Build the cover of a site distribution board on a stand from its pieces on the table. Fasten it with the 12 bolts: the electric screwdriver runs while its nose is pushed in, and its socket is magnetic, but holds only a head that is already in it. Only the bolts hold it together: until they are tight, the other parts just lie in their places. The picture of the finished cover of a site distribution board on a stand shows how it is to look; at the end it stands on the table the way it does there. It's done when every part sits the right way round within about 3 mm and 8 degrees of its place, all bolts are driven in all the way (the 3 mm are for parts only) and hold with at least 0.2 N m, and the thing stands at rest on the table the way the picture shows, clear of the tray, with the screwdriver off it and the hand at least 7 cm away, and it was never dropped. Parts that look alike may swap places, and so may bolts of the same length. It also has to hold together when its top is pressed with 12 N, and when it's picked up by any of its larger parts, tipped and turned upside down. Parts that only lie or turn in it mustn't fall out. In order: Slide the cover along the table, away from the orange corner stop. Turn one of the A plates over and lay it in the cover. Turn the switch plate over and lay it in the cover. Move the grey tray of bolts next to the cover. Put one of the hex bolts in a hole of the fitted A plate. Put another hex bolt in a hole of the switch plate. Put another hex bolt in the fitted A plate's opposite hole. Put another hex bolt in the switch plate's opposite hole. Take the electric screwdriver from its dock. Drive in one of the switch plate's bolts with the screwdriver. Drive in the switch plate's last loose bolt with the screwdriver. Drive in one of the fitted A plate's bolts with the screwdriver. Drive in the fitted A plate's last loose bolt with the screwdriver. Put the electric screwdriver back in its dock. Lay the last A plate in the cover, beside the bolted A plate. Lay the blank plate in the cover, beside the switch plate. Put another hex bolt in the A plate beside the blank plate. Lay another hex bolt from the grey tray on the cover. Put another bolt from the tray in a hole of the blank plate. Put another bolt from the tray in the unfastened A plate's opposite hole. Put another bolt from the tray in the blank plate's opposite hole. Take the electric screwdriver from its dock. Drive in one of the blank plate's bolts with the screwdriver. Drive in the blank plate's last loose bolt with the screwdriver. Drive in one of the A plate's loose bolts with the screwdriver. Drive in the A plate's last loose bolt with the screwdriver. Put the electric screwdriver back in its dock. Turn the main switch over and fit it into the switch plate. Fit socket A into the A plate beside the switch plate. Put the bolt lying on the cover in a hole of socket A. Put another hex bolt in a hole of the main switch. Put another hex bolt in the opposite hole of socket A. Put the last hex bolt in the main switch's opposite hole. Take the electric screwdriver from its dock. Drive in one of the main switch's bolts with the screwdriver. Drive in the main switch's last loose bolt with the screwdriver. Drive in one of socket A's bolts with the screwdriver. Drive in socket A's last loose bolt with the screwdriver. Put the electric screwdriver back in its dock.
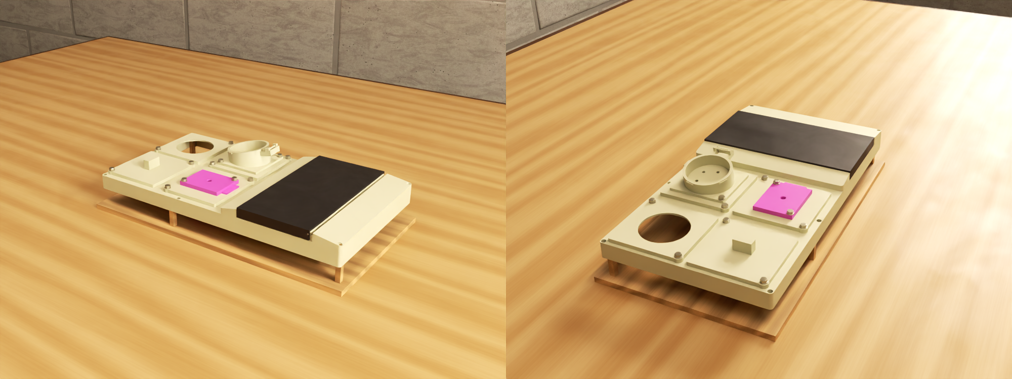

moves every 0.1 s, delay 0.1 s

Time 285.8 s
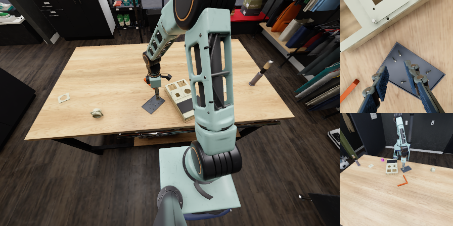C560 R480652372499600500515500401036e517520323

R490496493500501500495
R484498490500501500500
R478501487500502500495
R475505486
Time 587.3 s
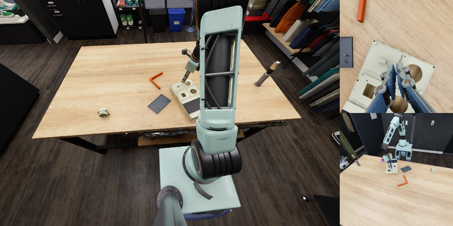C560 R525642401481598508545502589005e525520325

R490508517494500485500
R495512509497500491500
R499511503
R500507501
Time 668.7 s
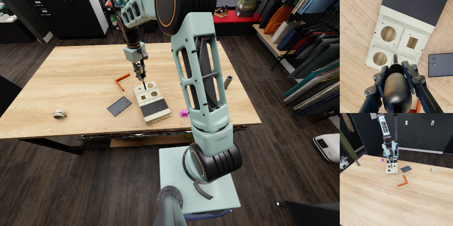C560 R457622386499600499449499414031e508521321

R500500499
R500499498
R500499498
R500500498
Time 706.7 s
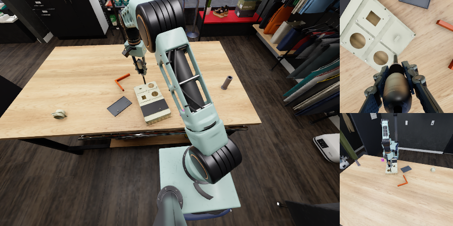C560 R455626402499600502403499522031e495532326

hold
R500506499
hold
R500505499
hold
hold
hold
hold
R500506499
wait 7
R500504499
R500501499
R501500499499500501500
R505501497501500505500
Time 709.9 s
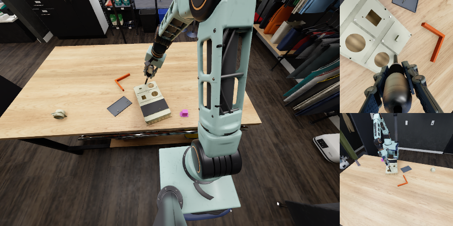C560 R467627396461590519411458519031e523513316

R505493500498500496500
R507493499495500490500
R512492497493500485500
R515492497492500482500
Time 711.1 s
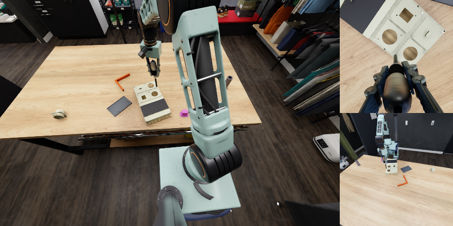C560 R477622394500600501403499522031e508518318

hold
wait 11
R499501501
R498503502
R498503501
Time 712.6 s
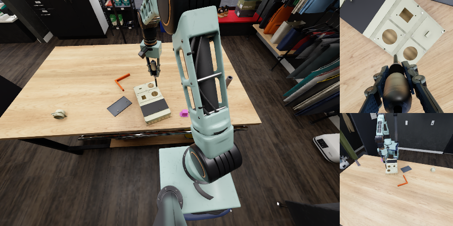C560 R477622394499600501403499522031e508518318

R499503500
R500503500
R500504500
hold
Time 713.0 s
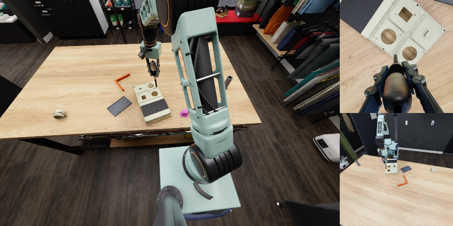C560 R476624395499600502403499522031e508518319

R500504500
R501504500
R501505500
hold
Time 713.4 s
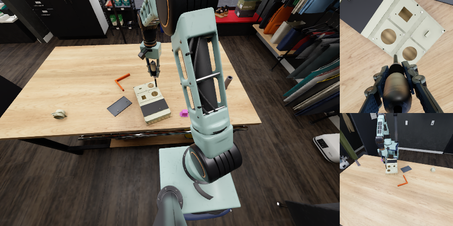C560 R476624395499600501403499522031e508519319

R500504500
hold
R499504500
R500505499
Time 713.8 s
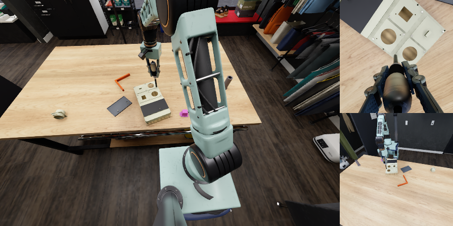C560 R476624395499600501403499522031e508519319

hold
hold
R500505500
hold
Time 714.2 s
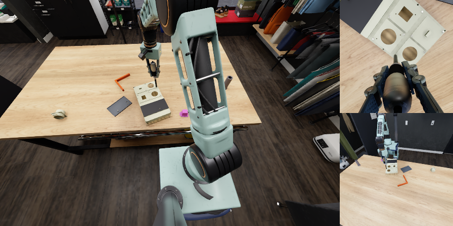C560 R476625395499600502403499522031e508519319

hold
hold
R500505500
hold
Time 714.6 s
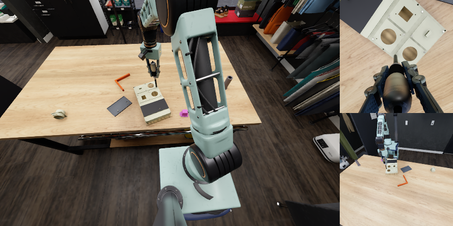C560 R476625395499600502403499522031e508519319

hold
hold
R500505500
hold
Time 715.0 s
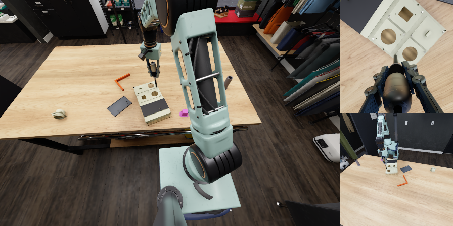C560 R476625395499600501403499522031e507519319

hold
R500505499
hold
hold
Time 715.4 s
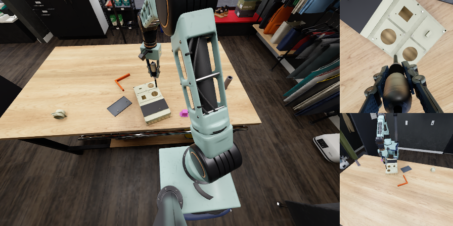C560 R476625395499600502403499522031e507519319

R500505500
hold
hold
R500505500
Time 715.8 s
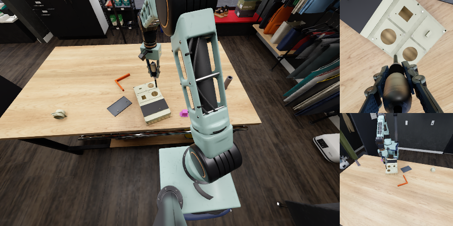C560 R476625395499600502403499522031e507519319

hold
R500505500
hold
hold
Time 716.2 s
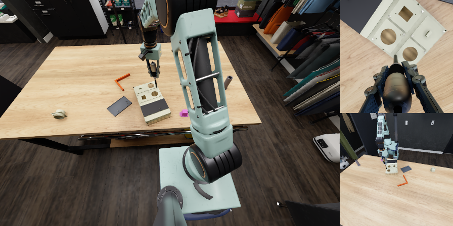C560 R476626395499600501403499522031e507519319

R500505499
hold
R500505500
hold
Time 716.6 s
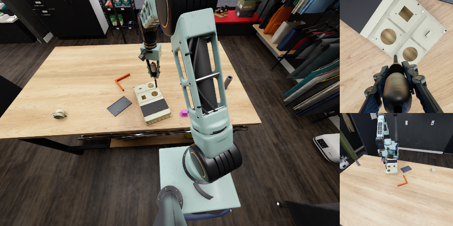C560 R476626395499600502402499521031e507519319

R500505500
hold
hold
hold
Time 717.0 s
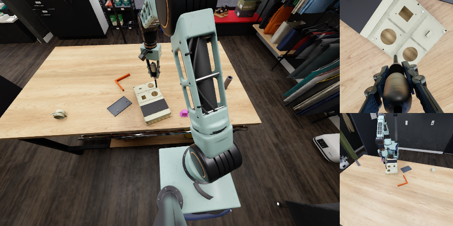C560 R476626395499600502403499522031e507519319

hold
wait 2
R500503500
R500499500
R504499500500500503500
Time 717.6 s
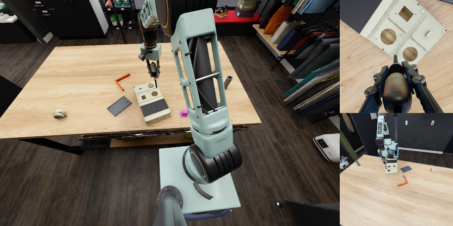C560 R476626395499600502403499522031e507519319

R509501501499500508500
R513502501498500513500
R514503501498500514500
R514504500499500514500
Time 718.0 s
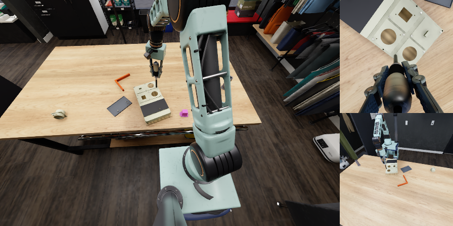C560 R480625395487599500403487522031e515517320

R514506499499500515500
R514506500498500514500
R513506501497500513500
R508504501498500508500
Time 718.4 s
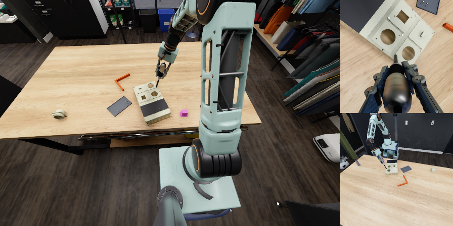C560 R485626395467594500408468523031e528516322

R504500499
R502495499
R503492500
R506492501
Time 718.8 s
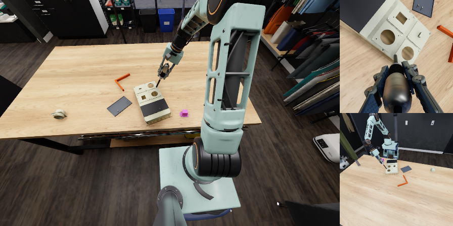C560 R489627395457590498412459523031e533517322

R508494502
R518493502500501499500
R531492502500502497500
R542492502500502496500
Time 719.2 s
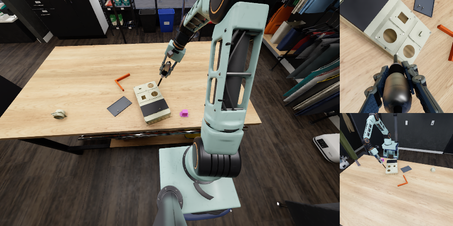C560 R493624396458591498411460524031e534516321

R547492503500502495500
R548493503501503494500
R547495503500503494500
R549495503500502495500
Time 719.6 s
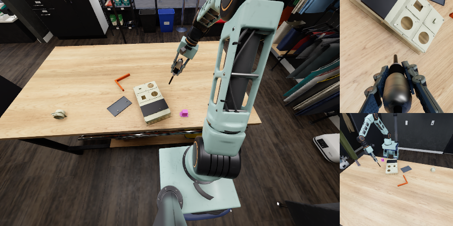C560 R512621397465594500410466527031e538514319

R550494503500502495500
R549493503500503495500
R546493504500503494500
R546493505500503494500
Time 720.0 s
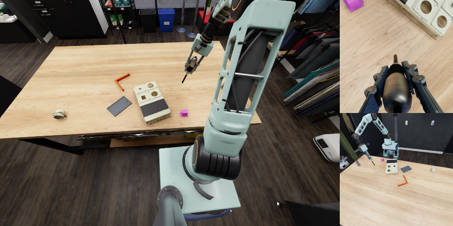C560 R531619398471596501409472530031e543515318

R545492504500503495500
R546492503500503495500
R547493503500503495500
R546493504500503494500
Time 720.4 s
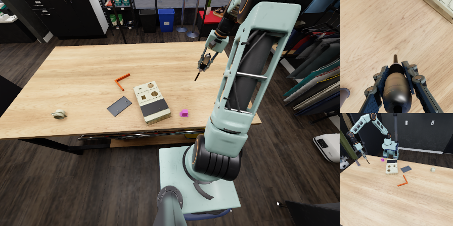C560 R554615400479598502408480535031e547516319

R545493504500503494500
R547493503500503494500
R548493502500503495500
R547493502500503495500
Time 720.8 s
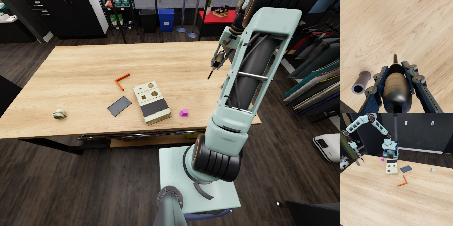C560 R574612402488599502409488539031e552519321

R546493503499503495500
R545493503499503495500
R544493503500503495500
R535494502500502495500
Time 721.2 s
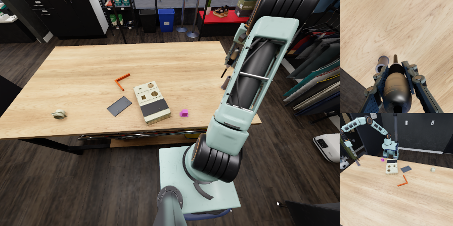C560 R592610403494600502410493543031e559525325

R525496501500502496500
R513497501
hold
R500499500
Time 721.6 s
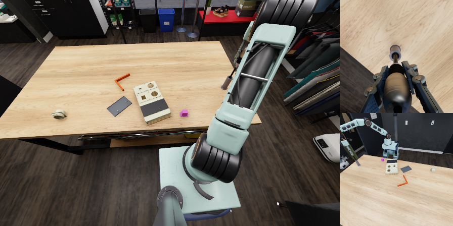C560 R606608404499600501411499546031e563529327

hold
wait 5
R500500500
R500502500
R500507500
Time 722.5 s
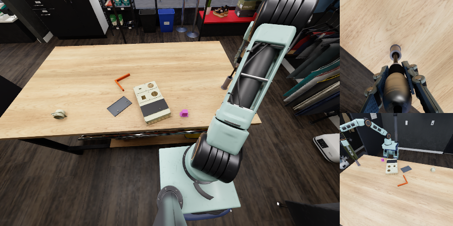C560 R606608404499600502411499546031e563529327

R500514500
R500520500
R500525500
R500525500
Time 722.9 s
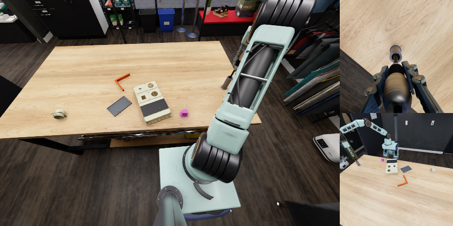C560 R607613404499600501411499546031e563530328

R500526500
R500525500
R500522500
R500518500
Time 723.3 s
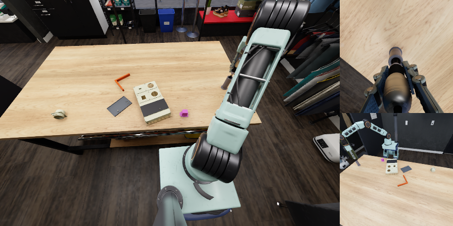C560 R607626404499600501411499545031e564533330

R500513500
R499507500
hold
hold
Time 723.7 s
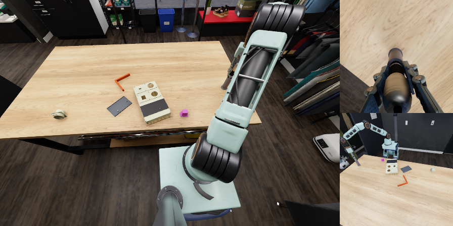C560 R606632404499600502411499545031e564535331

hold
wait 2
R501500499
R501501499
R501502499
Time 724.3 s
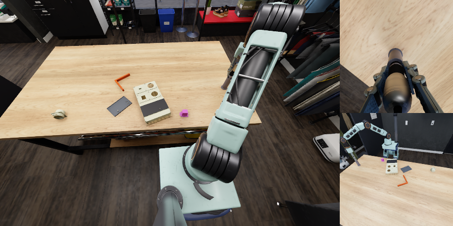C560 R607633404499600502411499545031e564535331

R500503500
R500503500
R500503501
R501503500
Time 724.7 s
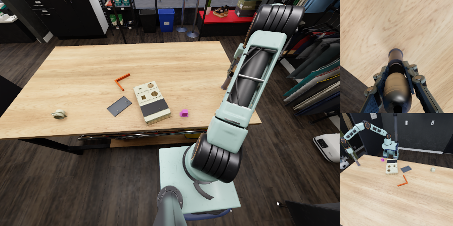C560 R607634404499600501411499545031e564535331

R501504500
R501504500
R500498500
hold
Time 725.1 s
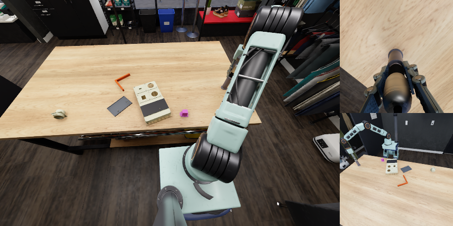C560 R607635404499600502411499545031e565536332

hold
hold
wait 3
R501500500500500500531
hold
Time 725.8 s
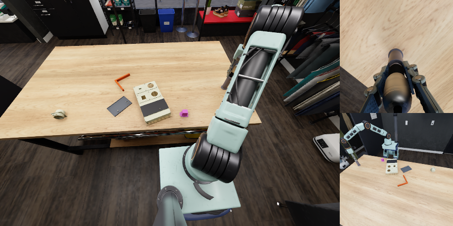C560 R607635404499600502411499545031e564536332

hold
hold
hold
hold
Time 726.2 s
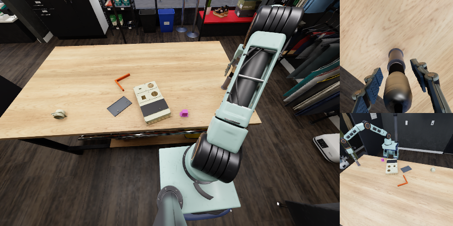C560 R607635404499600502411499545063e565536332

R499497500
R499491500
R499482500500500500506
R499473500
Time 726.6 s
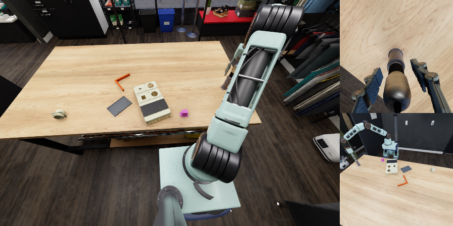C560 R607634404499600501411499546062e564535331

R499468500500500500511
R500467500
R500467501500500500516
R500468500
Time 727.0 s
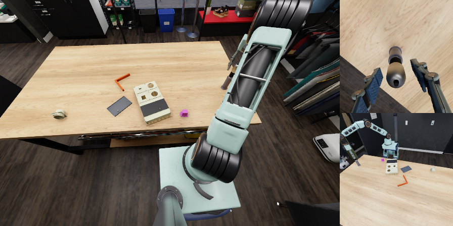C560 R606620404500600502411499546067e563531329

R500473500
R501479500
R501488500
hold
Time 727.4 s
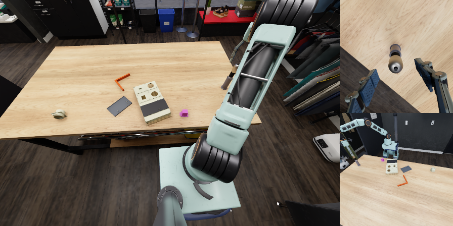C560 R607609404500600502411499546079e563529327

R500500500500500500505
R500501500
hold
R500500500500500500496
